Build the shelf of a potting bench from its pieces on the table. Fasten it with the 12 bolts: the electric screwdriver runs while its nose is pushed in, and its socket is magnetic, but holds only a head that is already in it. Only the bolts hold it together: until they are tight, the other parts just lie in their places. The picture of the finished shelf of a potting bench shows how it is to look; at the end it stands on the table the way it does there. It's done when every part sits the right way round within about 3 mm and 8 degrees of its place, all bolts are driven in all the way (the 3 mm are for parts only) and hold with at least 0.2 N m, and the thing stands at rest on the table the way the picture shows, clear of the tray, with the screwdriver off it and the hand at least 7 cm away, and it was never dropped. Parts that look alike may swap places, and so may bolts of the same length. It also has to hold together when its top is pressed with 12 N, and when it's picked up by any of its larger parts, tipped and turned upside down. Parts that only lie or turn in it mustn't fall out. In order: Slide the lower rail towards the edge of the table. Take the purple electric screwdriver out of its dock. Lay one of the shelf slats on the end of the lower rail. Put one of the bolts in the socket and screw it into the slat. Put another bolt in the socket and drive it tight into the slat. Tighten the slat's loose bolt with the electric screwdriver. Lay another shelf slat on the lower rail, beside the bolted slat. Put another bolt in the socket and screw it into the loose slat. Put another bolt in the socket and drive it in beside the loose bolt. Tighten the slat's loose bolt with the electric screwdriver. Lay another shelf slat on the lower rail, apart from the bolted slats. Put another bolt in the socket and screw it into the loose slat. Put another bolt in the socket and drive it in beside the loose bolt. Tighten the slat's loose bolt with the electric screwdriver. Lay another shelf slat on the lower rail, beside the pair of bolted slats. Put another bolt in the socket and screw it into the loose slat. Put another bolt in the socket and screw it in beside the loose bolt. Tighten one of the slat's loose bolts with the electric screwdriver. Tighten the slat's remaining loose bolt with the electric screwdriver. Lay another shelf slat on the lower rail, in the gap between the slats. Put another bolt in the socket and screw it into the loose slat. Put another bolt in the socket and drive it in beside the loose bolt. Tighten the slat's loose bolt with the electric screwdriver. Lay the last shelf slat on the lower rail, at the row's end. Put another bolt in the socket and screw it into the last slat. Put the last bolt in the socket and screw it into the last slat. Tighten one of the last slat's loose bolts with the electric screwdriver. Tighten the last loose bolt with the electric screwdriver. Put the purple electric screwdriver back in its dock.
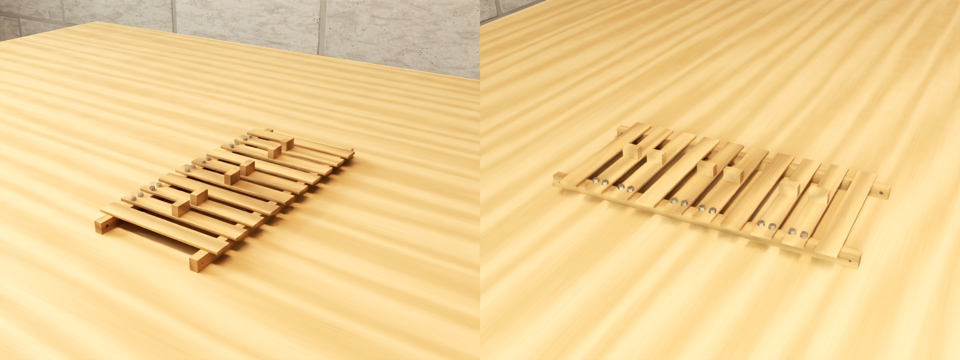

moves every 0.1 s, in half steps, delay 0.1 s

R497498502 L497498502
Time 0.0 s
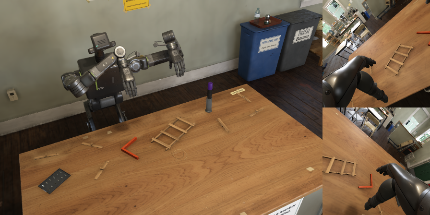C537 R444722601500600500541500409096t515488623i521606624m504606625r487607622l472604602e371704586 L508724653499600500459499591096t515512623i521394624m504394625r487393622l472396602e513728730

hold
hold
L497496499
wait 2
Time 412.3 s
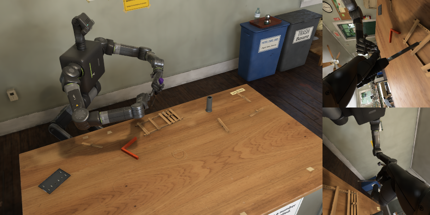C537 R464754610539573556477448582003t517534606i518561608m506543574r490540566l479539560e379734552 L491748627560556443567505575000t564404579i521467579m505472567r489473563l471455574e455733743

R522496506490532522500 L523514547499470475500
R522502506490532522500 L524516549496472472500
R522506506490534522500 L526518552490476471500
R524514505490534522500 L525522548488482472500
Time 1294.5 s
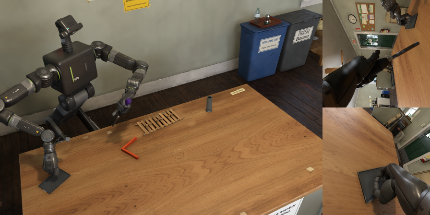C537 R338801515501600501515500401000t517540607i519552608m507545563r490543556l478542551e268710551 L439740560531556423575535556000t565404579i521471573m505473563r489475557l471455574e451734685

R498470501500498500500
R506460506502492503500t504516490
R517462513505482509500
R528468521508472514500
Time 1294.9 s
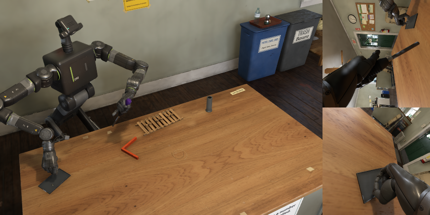C537 R338796515500600501517501402000t517540607i519552609m507545563r490543556l478542551e267709552 L439740560531556423575535556000t565404579i521471573m505473563r489475557l471455574e451734685

R532470523510466517500
R533472525510464517500
R531474526512466516500i504484486
R533474525511466515500
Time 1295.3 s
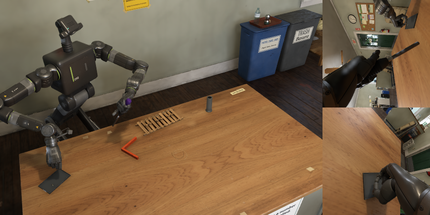C537 R344791519489599506537510408000t518540607i519552608m507545563r490543556l478542551e268709551 L439740560531556423575535556000t565404579i521471573m505473563r489475557l471455574e451734685

R534476527511464515500
R534476527510464513500
R533476529510462513500
R529476527509462511500
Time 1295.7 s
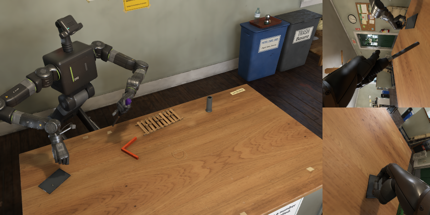C537 R350786524477597509557521420000t518540607i519552608m507545563r490543556l478542551e273710549 L439740560531556423575535556000t565404579i521471573m505473563r489475557l471455574e451734685

R529476527508462509500
R529478527509462508500
R532478528508462507500
R529480527510462506500
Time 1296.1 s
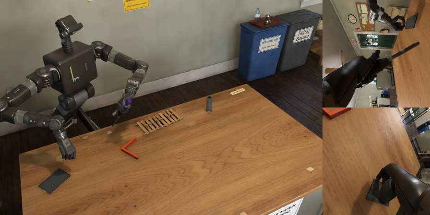C537 R355782528468594508573530439000t518540607i519552608m507545563r490543556l478542551e277711546 L439740560531556423575535556000t565404579i521471573m505473563r489475557l471455574e451734685

R528480528509462504500
R526482529508462502500
R529482530505462501500
R528484528505462501500
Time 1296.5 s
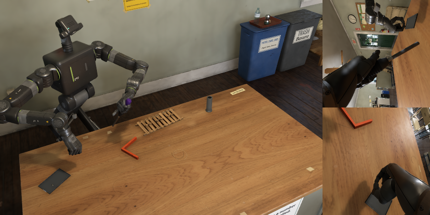C537 R361779533464593504586535462000t518540607i519552608m507545563r490543556l478542551e281712545 L439740560531556423575535556000t565404579i521471573m505473563r489475557l471455574e451734685

R529484527507460500500e524496490
R529486527508460498500i504483486
R527488526507460496500
R525490527506462494500
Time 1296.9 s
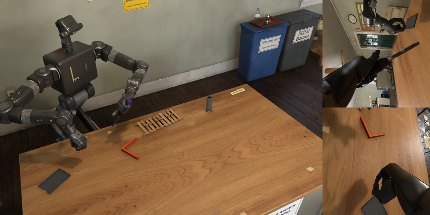C537 R367776538463593498592537488000t518540607i519552608m507545563r490543556l478542551e286711543 L439740560531556423575535556000t565404579i521471573m505473563r489475557l471455574e451734685

R522488526506462494500
R525486527505462493500
R527484526504462491500
R527486526504462491500
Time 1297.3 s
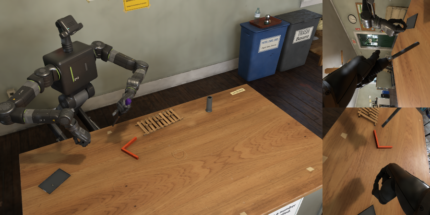C537 R372774542468594493593533514000t518540607i519552608m507545563r490543556l478542551e289712542 L439740560531556423575535556000t565404579i521471573m505473563r489475557l471455574e451734685

R525490527504462491500
R525492527503462489500
R524494525504462486500
R524494525503462485500
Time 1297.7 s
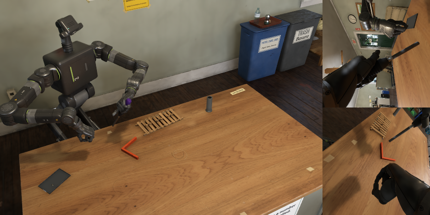C537 R378773547477597488588526539000t518540607i519552608m507545563r490543556l478542551e292713541 L439740560531556423575535556000t565404579i521471573m505473563r489475557l471455574e451734685

R524496530503464485500
R526494529502464483500
R528496528501464481500t502516491e514502496
R527496526501464481500
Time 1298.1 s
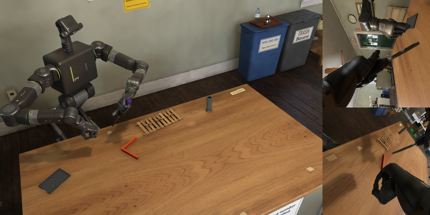C537 R384772552491599485578516561000t518540607i519552608m507545563r490543556l478542551e294714541 L439740560531556423575535556000t565404579i521471573m505473563r489475557l471455574e451734685

R527498526501466478500
R524498525501468478500i504483485
R520502526500468477500
R521502525500468477500
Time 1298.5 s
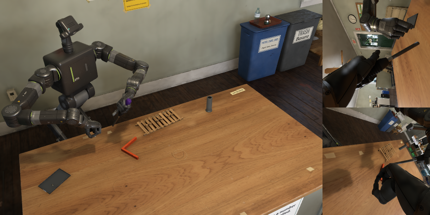C537 R390772556508599486563506577000t518540607i519552608m507545563r490543556l478542551e296715540 L439740560530556423575535556000t565404579i521471573m505473563r489475557l471455574e451734685

R521502525499468475500
R522502526498468473500
R522502526498470473500
R524504525498472473500
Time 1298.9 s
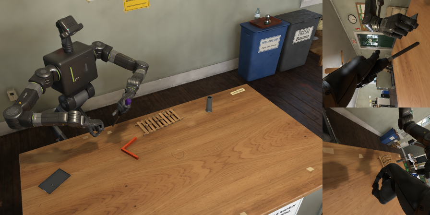C537 R395773561527596489545497589000t518540607i519552608m507545563r490543556l478542551e297718540 L439740560531556423575535556000t565404579i521471573m505473563r489475557l471455574e451734685

R522504522497472471500
R521504520496474470500
R521508520496474470500
R525508523496476470500
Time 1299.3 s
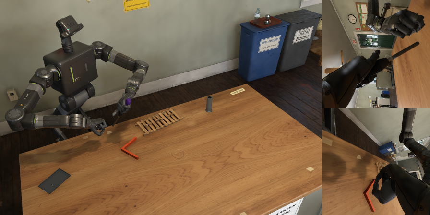C537 R400774565547588495526492596000t518540607i519552608m507545563r490543556l478542551e298722541 L439740560531556423575535556000t565404579i521471573m505473563r489475557l471455574e451734685

R526508524495476468500
R525508523495476468500
R522510522495476468500e511526507
R518508519498480473500 L495502503
